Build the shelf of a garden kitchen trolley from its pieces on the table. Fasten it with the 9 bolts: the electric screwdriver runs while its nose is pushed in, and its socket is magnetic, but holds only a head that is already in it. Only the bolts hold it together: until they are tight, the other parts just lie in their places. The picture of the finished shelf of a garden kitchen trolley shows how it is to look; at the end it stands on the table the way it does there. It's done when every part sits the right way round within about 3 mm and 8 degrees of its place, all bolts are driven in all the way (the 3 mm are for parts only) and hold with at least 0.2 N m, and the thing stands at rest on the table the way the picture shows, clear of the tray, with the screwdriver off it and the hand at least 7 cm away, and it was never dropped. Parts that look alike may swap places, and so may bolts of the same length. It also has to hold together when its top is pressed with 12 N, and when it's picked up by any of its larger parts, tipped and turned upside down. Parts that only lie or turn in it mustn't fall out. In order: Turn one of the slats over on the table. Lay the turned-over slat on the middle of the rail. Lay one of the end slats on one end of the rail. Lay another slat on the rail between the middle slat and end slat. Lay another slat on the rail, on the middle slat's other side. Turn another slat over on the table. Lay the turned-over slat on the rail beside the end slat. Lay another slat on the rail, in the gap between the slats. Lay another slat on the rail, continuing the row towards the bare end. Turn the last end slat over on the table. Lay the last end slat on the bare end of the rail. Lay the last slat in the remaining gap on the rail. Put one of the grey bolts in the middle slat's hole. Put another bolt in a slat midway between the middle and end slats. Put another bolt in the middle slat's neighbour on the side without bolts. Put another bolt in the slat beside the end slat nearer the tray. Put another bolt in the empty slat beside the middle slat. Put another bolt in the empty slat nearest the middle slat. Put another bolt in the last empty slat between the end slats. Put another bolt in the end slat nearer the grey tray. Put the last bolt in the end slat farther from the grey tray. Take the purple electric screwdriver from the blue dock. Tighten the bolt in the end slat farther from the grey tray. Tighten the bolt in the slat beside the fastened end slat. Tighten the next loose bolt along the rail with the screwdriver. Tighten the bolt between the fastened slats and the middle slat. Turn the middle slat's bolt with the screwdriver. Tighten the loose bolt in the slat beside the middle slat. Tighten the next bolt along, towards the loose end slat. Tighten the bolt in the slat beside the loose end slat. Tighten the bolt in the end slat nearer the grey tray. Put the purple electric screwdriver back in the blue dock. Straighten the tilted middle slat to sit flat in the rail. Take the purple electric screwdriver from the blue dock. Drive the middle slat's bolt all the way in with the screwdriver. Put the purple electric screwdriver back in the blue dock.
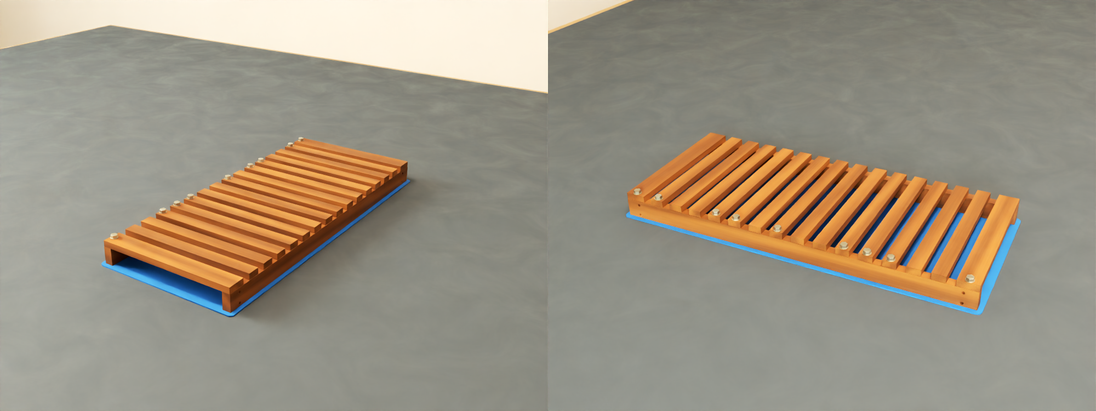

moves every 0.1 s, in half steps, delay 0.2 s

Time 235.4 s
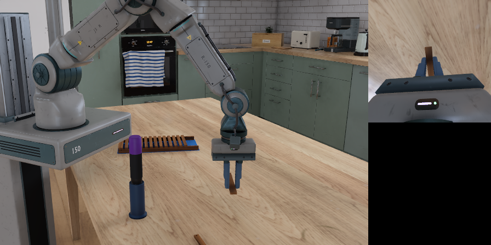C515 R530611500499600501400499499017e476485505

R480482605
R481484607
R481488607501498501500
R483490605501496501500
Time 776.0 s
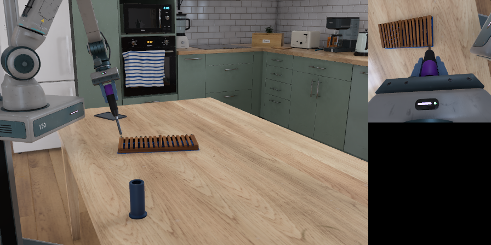C515 R423587646528592474404524484031e393455622

R501504499500500500500
hold
hold
hold
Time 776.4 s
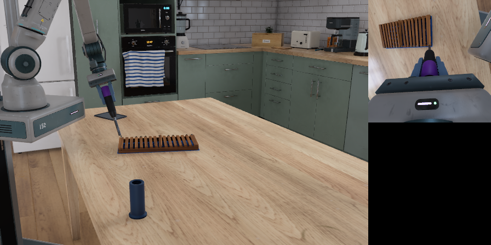C515 R422588646529592475405526484031e393455623

hold
hold
hold
R501498501
hold
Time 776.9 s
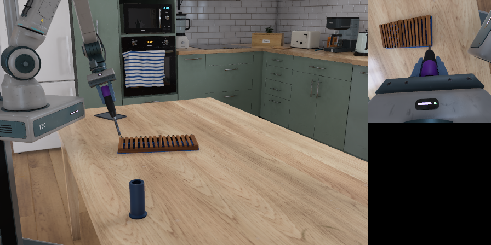C515 R422587646529592475405526484031e392455623

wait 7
R500500500
R501502499
hold
R503500497
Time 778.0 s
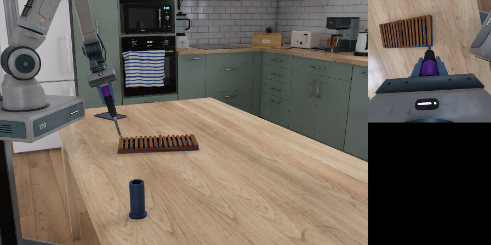C515 R422588646529592475405526484031e393456623

R503498497
R503498497
R501498496
R501500496
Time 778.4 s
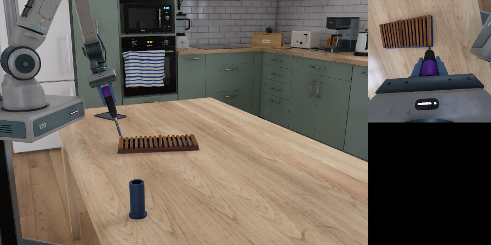C515 R423588646529592475405526484031e393456623

R503500497
hold
hold
hold
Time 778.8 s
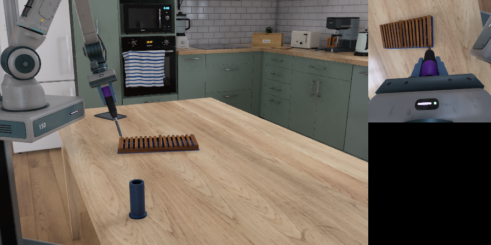C515 R423588645529592475405526484031e393456623

hold
hold
hold
hold
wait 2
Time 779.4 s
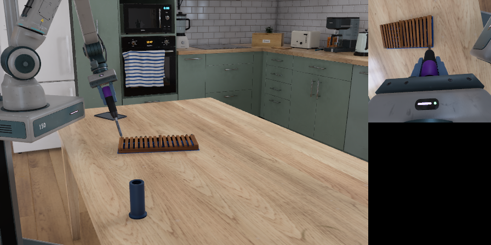C515 R423588645529592475405526484031e393456623

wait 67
R500498497
hold
hold
hold
R501500499
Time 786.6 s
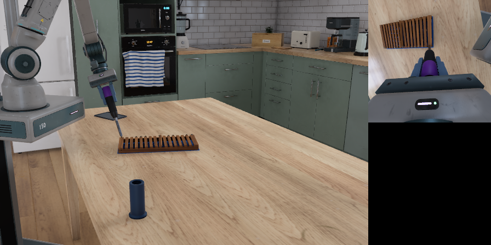C515 R423588645529592475405526484031e393455622

hold
hold
hold
hold
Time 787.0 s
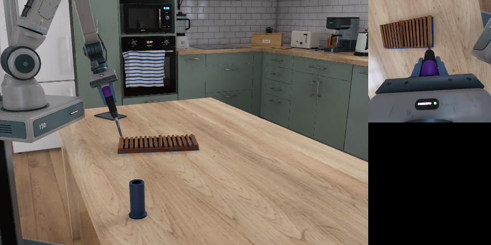C515 R424588645529592475405526484031e393455622

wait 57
R501500499501500501500
R511494488509500511500
R525490477518500522500
R535488469523502528500
R537490469525500529500
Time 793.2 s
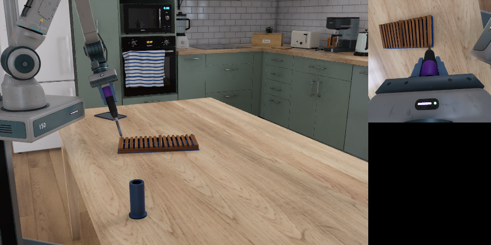C515 R425587644524595479404521485031e394454616

R537494469523500528500
R536496471522500526500
R524496481515500517500
hold
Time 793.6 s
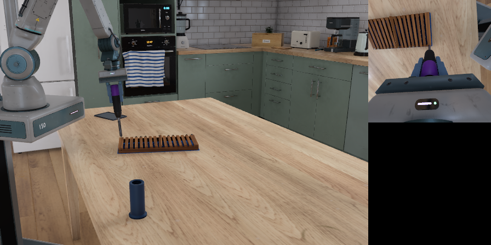C515 R433585637503600498401503487031e401454599

hold
R500498503
hold
hold
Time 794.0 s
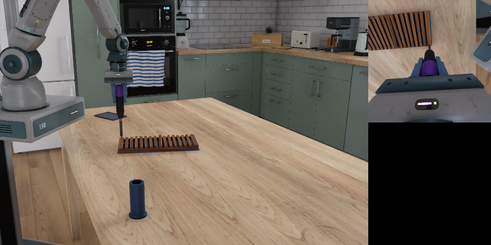C515 R434585636498600502401499487031e402455597

hold
hold
hold
hold
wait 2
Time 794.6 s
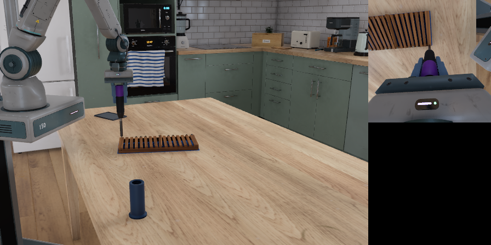C515 R435585636498600502401499487031e402455597

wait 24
R499500499
R497500500
hold
hold
R500500500
hold
hold
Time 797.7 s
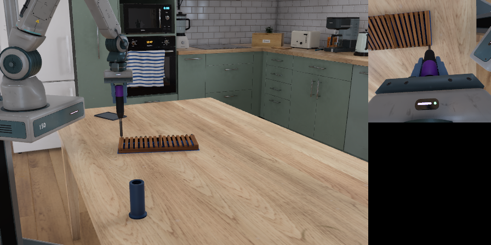C515 R434585636499600502401499487031e402455597

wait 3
R500502500
R500504500
R499506499
R499508499
R499510499
R500510500
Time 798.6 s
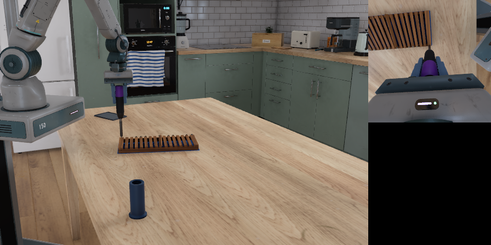C515 R434586636499600502401499487031e402455597

hold
R501508499
hold
R500508497
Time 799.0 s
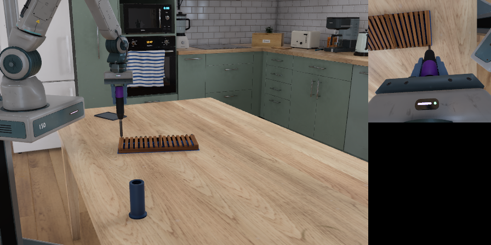C515 R434586636499600502401499487031e403455597

R498508496
R497508497
R499508499
R500510500
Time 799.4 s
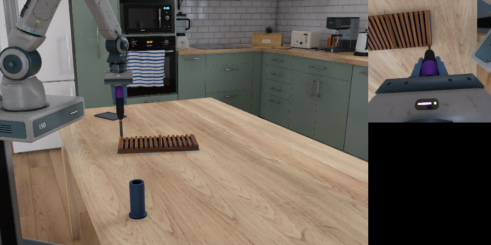C515 R434586636499600502401499487031e403455597

hold
hold
hold
hold
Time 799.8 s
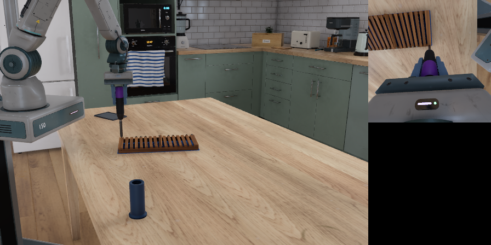C515 R434586636499600502401499487031e403456597

hold
hold
hold
hold
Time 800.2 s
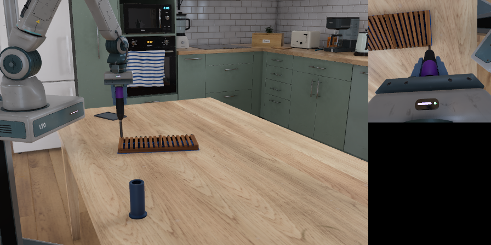C515 R434586636499600502401499487031e403456597

R500508500
hold
hold
R499508499
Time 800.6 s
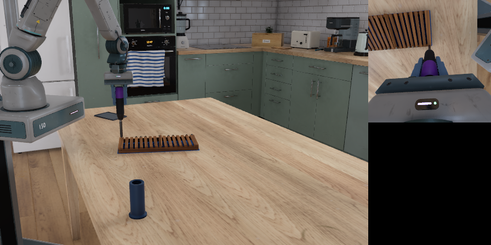C515 R434587636499600502401499487031e404456597

hold
hold
R500508497
hold
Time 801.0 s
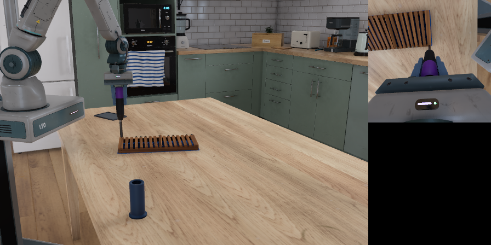C515 R434587636499600502401499487031e404456597

R499508499
hold
hold
R500508500
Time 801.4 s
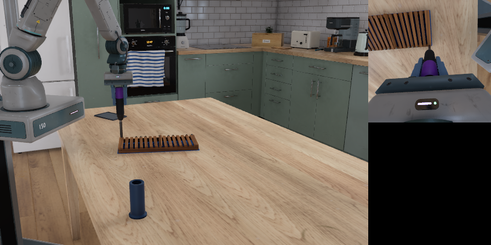C515 R434587636499600502401499487031e404456597

hold
R500510500
hold
R499510499
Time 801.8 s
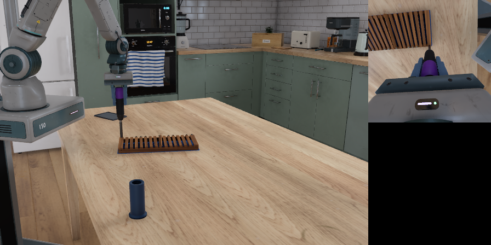C515 R434587636499600502401499487031e404456598

hold
hold
hold
hold
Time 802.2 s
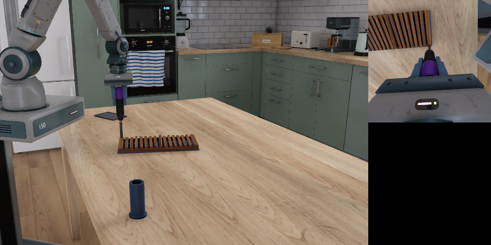C515 R434587636499600502401499487031e404456598

R499510499
hold
hold
hold
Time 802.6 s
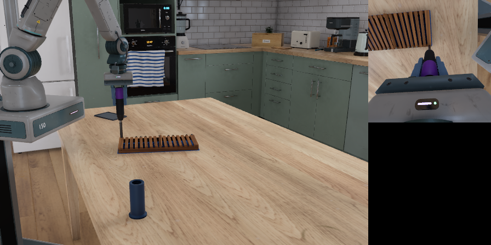C515 R434587636499600502401499487031e404456598

hold
hold
hold
hold
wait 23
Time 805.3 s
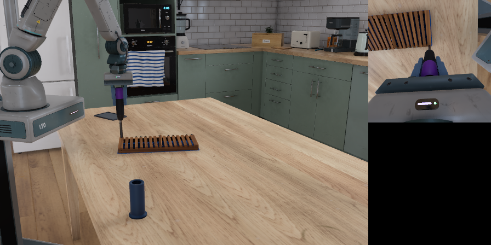C515 R434587636499600502401499487031e404456598

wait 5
R500504497
R500498497
R507498498499500507500
R516500501496500516500
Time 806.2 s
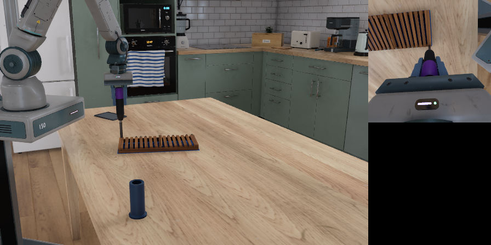C515 R434587636499600502401499487031e403456597

R530506503495500526500
R538508503494500533500
R544512503495500537500
R544516503495500537500
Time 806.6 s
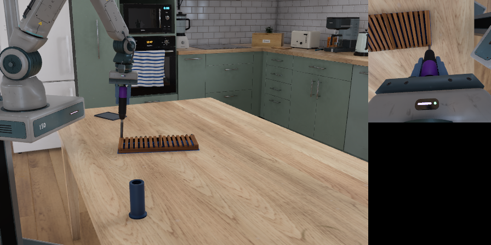C515 R439586637485599500402485487031e414463593

R541518503494500536500
R535516503495500531500
R524512501496500521500
R511504500497500509500
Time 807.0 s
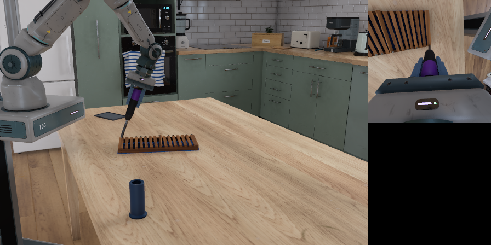C515 R449589638458591497410458488031e431478592

R506498500
R504492501
R504488501
R503484500500500497500
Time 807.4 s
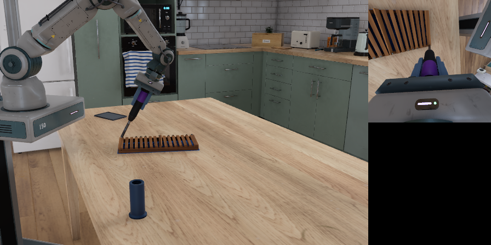C515 R452589638453588496413452489031e433481593

R503474500501500496500
R503462500501500493500
R503462500501500493500
R504468501500500494500
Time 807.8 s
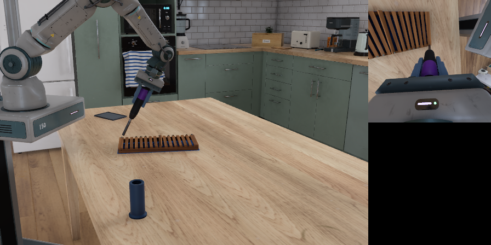C515 R452585638455589496412455488031e430477592

R503482500500500497500
hold
R500498500
hold
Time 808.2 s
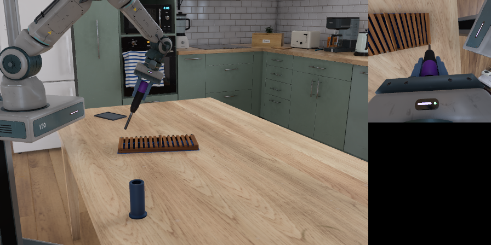C515 R453580638458591496410458488031e427474592

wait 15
R499496499
R500488497
R501480493
R504468479501500499500
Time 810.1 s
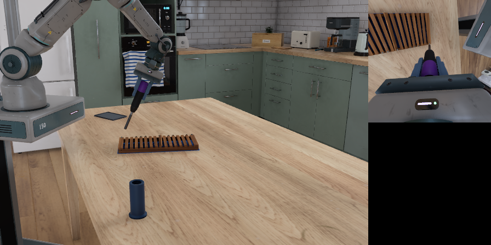C515 R453579638458591496410458488031e427473592

R507458460501500496500
R510454438501500493500
R514454419501500493500
R512456406501500493500
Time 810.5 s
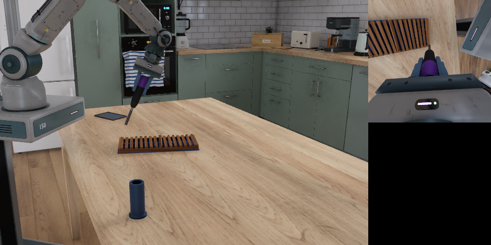C515 R454572630461592497409461488031e420468587

R510458399501500493500
R512462398501500490500
R513468396501500490500
R513472396501500490500
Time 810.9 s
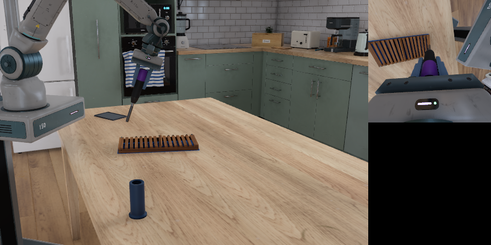C515 R457563609467594498406467488031e409460579

R510474394501500490500
R510478394501500490500
R511482392501500490500
R514486392501500490500
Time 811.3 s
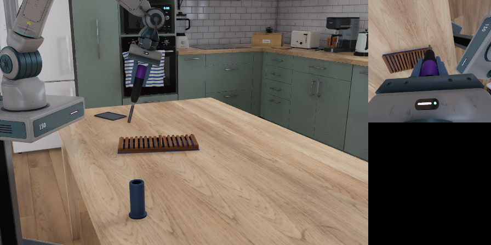C515 R459558587474597499404475487031e400456573

R514490392501500490500
R514494392501500490500
R513496391500502492500
R513500391501502493500
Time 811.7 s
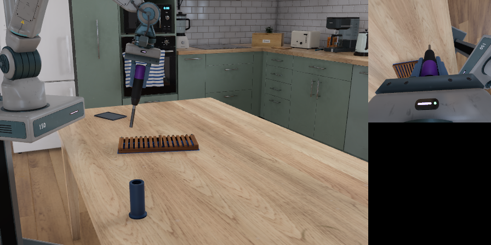C515 R462556564482598501403482487031e396456567

R514502392501500493500
R516506394500500492500
R514508395500500492500
R513510394501500493500e501528443
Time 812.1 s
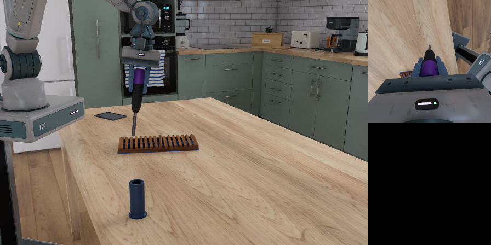C515 R464557541487599501402487488031e395460558

R513510391501500493500
R513510391501500493500
R513508394501500493500
R513506394500500494500
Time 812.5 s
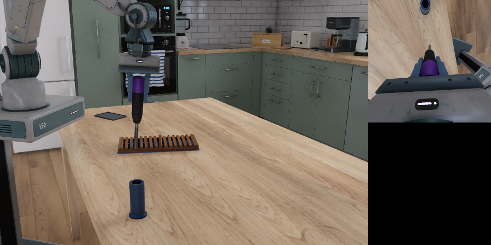C515 R467560518492600503401493487031e396466546

R513506394500500494500
R512504404500500494500
R509504418500500494500
R506502442
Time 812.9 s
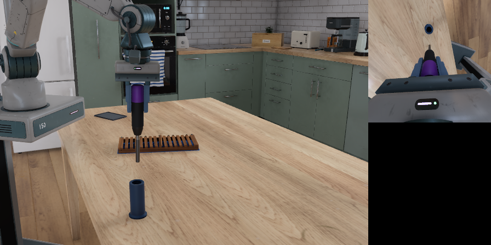C515 R469561495496600503401497487031e399476535

R505502463
R504500484
hold
hold
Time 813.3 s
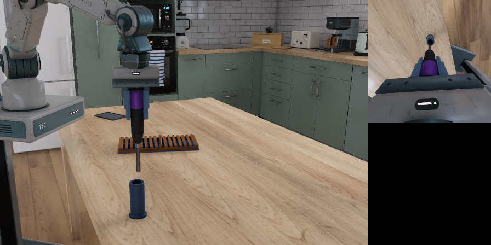C515 R470562486498600503401498487031e400482531

R499498501
hold
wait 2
R500500500500500497500
R499502499
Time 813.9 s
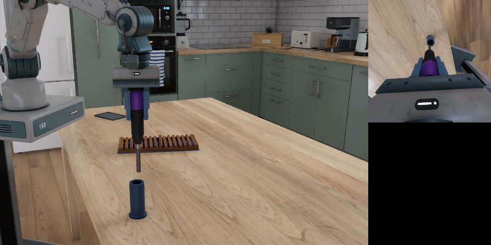C515 R470562486498600503401498487031e400481531

R494510497
R491520495
R491534492
R493548493
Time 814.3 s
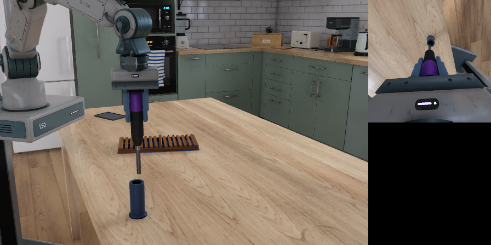C515 R469565486499600503401499487031e399482530

R496558499
R499558501
R500552500
R500542500
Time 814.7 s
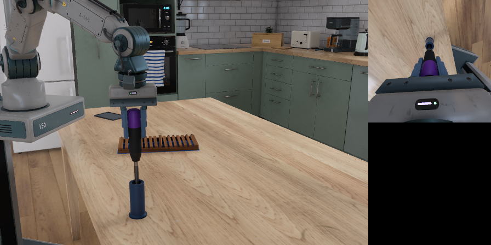C515 R469577485499600503401499487031e400486527

R500536500
R500532500
R499528501
R500522500
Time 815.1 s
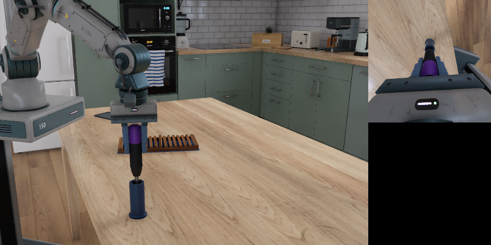C515 R469585485499600503401499487031e402489526

R500514500
R500510500
R499508501
R499506501
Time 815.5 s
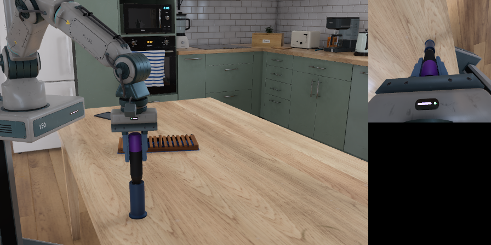C515 R469589485499600503401499487031e403491525

hold
R500500500
hold
hold
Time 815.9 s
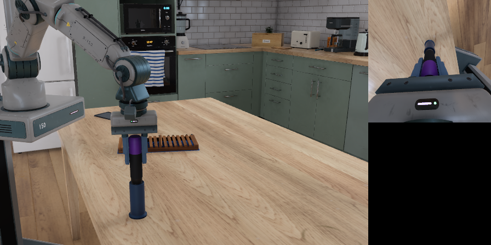C515 R469591485499600503401499487031e403492524

hold
R500500500500502500519
hold
hold
hold
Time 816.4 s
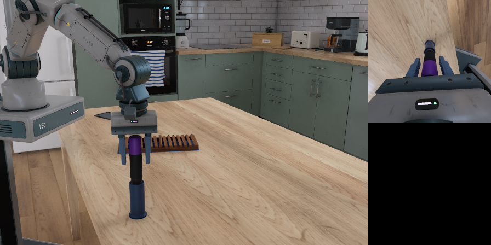C515 R469591485499600503401499488050e403492524

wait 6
R500494500
R500484500
R501466501
R501446501
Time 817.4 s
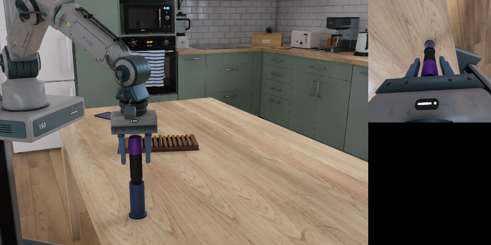C515 R469589485499600503401499488050e403491525

R500426500
R497412500
R497410500
R499418501
